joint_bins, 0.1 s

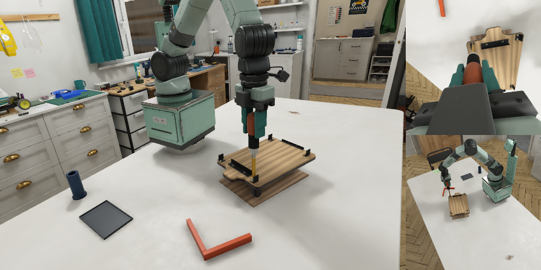R joints 1 35 -29 102 22 48 70, 452 -210 248, 0 0 -100, -94 34 0, 34. Camera 717 -763 517, -57 71 -41, 80 59 -8

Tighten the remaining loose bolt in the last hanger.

129 128 128 129 128 128 127 65
